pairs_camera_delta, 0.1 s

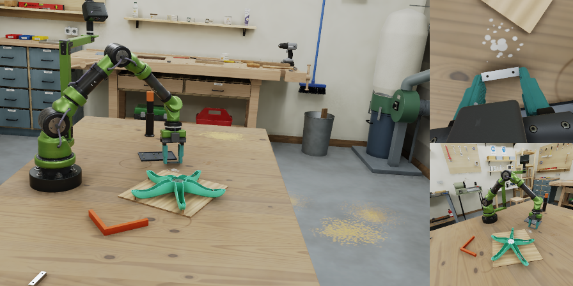R -167 69 1753, -2 99 14, -95 2 -30, 51. Camera 626, 7 -95 -30

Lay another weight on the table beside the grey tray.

position x=+0 y=+5 z=+2 rotation rx=-1.8 ry=+0.0 rz=-0.5 grip=-10
